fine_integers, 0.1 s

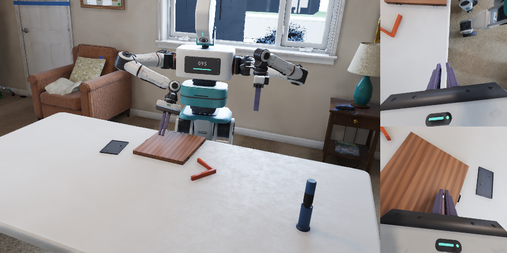R 436 -151 58, 51 -13 -85, 8 -98 20, 6. L 390 320 235, 0 0 -100, -100 0 0, 16. Base. Camera 2025 326 767, -91 -19 -37, -21 98 3
43581,-15140,5825,28634,1974,7698,604,38953,32027,23450,-22214,22206,-68,1597,0,0,0

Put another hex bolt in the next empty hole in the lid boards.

40546,-10814,6299,29421,5047,6179,3,38970,32052,23467,-22225,22212,-67,1597,-4,-12,-2
